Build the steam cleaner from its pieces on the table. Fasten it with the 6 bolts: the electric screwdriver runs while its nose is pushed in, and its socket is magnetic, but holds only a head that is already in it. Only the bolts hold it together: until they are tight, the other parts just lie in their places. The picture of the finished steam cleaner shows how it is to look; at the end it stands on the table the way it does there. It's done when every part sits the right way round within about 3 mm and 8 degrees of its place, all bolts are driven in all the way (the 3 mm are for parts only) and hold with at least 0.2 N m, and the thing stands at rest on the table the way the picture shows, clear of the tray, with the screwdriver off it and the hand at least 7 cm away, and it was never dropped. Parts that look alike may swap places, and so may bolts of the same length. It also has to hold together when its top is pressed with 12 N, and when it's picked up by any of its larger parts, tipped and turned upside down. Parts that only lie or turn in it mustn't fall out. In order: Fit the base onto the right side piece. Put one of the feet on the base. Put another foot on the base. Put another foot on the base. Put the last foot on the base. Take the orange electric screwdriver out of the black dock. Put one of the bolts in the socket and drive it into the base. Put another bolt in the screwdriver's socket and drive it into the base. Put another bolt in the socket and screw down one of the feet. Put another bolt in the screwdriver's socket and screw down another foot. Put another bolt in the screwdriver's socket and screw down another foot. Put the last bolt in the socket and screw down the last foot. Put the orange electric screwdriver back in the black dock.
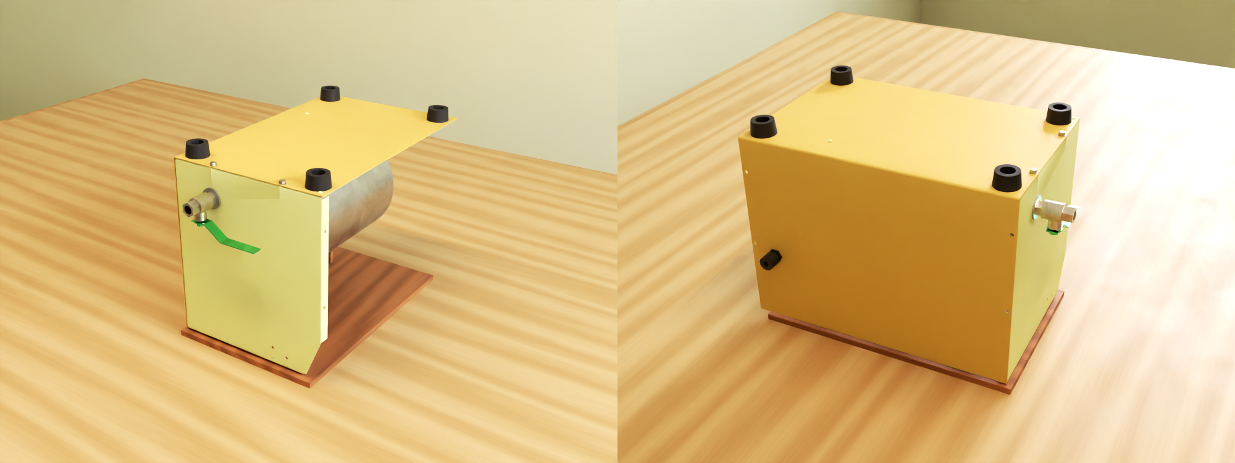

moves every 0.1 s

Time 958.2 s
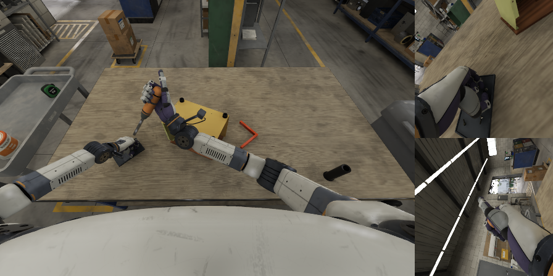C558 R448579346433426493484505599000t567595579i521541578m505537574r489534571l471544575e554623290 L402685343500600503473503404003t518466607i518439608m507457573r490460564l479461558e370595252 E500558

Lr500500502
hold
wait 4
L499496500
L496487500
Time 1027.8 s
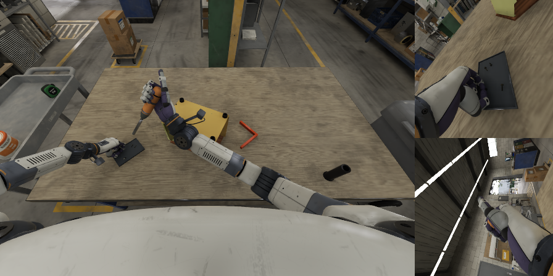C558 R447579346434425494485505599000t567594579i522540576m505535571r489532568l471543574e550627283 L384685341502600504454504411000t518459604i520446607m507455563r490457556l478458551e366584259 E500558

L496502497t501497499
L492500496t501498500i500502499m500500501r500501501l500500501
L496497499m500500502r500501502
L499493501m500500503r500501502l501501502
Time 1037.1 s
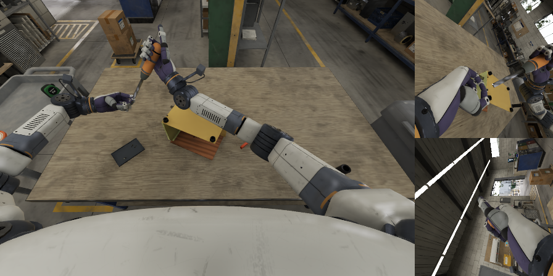C558 R447560375433426492486503599000t567594579i522540576m505535571r489532568l471543574e548603309 L424615361596513476481469407000t519459606i519447607m507455563r490457556l478458551e373589270 E500558

L500497499510487505500
Rr500502494 L500497499509488505500
L501498499509489505500e494502479
L500498499508490504500
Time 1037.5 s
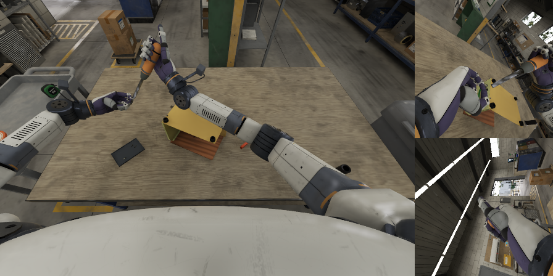C558 R447560375433426492486503599000t567594579i522540576m505535571r489532568l471543574e548603309 L425615362597522494499481402000t519459606i519447607m507455563r490457556l478458551e368588261 E500558

R500499499l500499498 L501498499507492503500
L500497500505494502500
L501499500504495502500
Le500504495
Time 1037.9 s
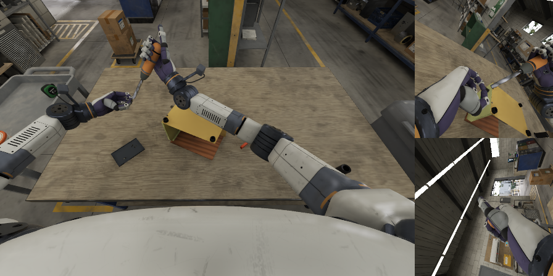C558 R447560375433426492486503599000t567594579i522540576m505535571r489532568l472543574e548603309 L425614362597525504507488401000t519459606i519447607m507455563r490457556l478458551e367588256 E500558

Rl500499497e502498502 L500500500
hold
hold
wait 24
L501499500
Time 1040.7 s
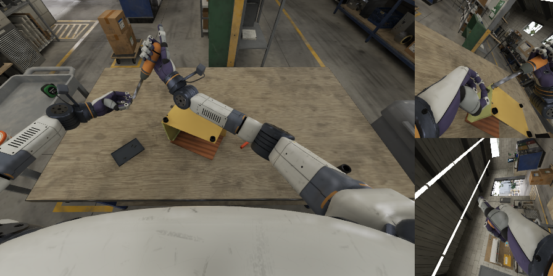C558 R447560375433426492486503599000t567594579i522540576m505535571r489532568l472542574e548602309 L425614362597525504507488401000t519459606i519447607m507455563r490457556l478458551e367589256 E500558

L505497502500499499500
L507495502501499498500
L506495502
L503496501500500500500
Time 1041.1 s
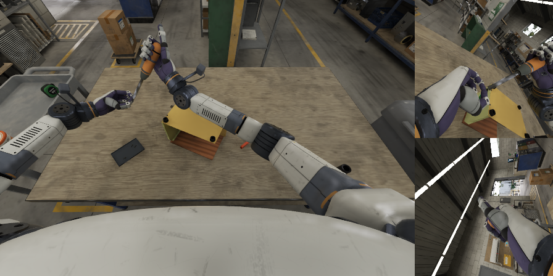C558 R447560375433426492486503599000t567594579i522540576m505535571r489532568l472542574e548602309 L427612363597523505508489401000t519459606i519447607m507455563r490457556l478458551e368589256 E500558

L502496501
L502497500
L503499500i500504497
L503500500t500498499m500500501r500500501l501501501
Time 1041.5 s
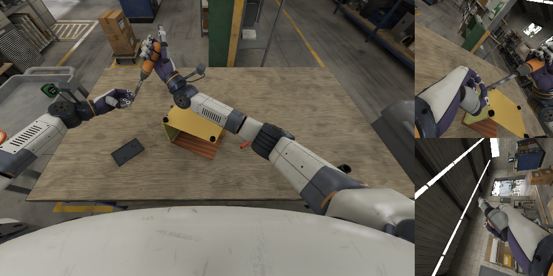C558 R447559375433426492486503599000t567594579i522540576m505535571r489532568l472542574e548602309 L427612363597524505508488401000t518459606i519447607m507455563r490457556l478458551e368589256 E500558

L503501501m500500502
L503501501r500501502
Lm500500502l500500501
Rm500502493
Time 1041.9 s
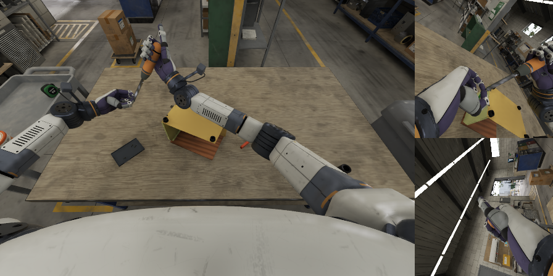C558 R447560375432427492486502599000t567594579i522540576m505535571r489531568l472542574e549602309 L428612364597524505508488401000t518459606i519447607m507455565r490458558l478459553e368589257 E500558

Ri500500495
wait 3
L500499500503497501500
L500499500507491503500m500501501r500500501l501500501
L500499500510486506500t502497499
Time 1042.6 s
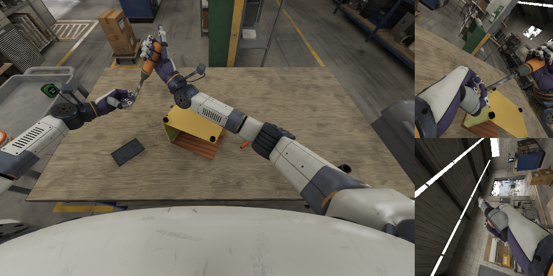C558 R447560375432427492486502599000t567594579i521539576m505534571r489531568l472542574e549602309 L428612364596525511513492401000t518460606i519447607m507456566r490458559l478459553e368589255 E500558

L501498499510484508500t502496499
L501498499509483509500i501505497m500499499r500500499l500500499
L500498499509483509500t501495498i501506496m500499498r500499498
L500499499509482509500l500499498
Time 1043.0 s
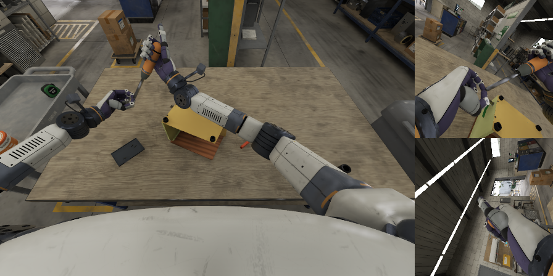C558 R447559375433427492486502599000t567594579i521539576m505534571r489531568l472542574e548602310 L428612365588533535535508407000t518460606i519447607m507456565r490458558l479459553e365586249 E500558

L501498499509482509500m500500498r500499498
L501498499510483508500e498494501
L501499499511484507500l500500499
L501500499512484506500t502494497
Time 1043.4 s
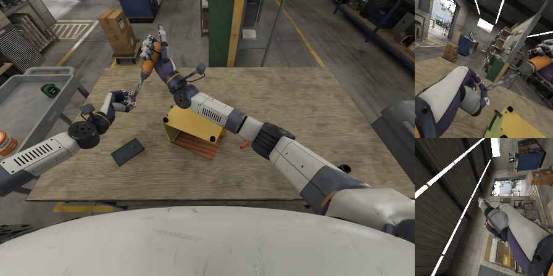C558 R447559375433426492486502599000t567594579i521539576m505534571r489531568l472542574e548602309 L427612365575535556551522417000t518460606i519447607m507456563r490457557l478458552e364584249 E500558

L500499499512484505500m500499499r500500499
L500499499512484505500
L501499500512484505500i501505497
L502499500512484506500t501496498i501503498
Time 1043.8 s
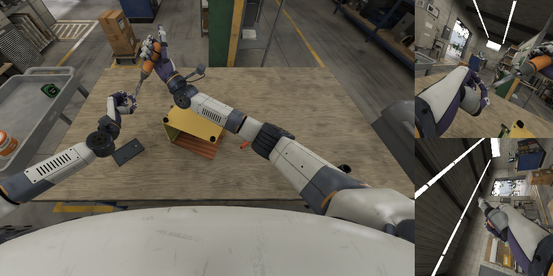C558 R447559375433426492486502599000t567594579i521539576m505534571r489531568l472542574e548602309 L426612366556528578567540437000t518460606i519447607m507455563r490457556l478458551e369593249 E500558

L502499500512484506500m500501502r500500501l501501501
L502499499511484506500m500501503r500501502l501501502
L502499499510482505500r500501503
L502499499509481505500t501495498r500500501
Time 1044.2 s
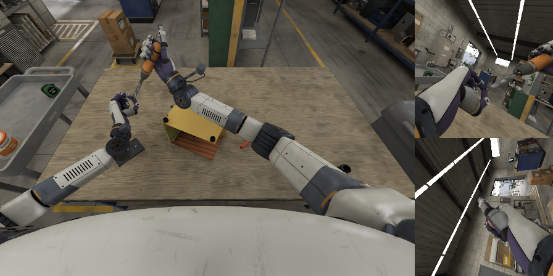C558 R447559375433426492486502599000t567594579i521539576m505534571r489531568l472542574e548602309 L426611366535519592575553460000t518460606i520447607m507456565r490458558l479459552e377606250 E500558

L503499499509481505500t501494497i500504498
L503499499505483503500i500505498m500500499r499499499l500499499
L503499498498486500500t502493496m500500498r499499498
Rr500502494 L502498498492489498500
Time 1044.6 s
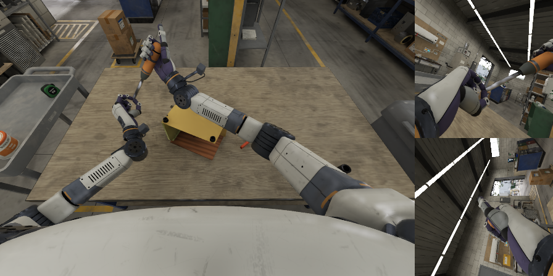C558 R447560375433426492486503599000t567594579i521539576m505534571r489531568l472542574e548602309 L425611366512515598579558481000t518460607i519447607m507456564r490457557l479458552e386616251 E500558

L502497498490490497500i501505497l500500499
L502498499491492497500r500500499
Lm500499499
hold
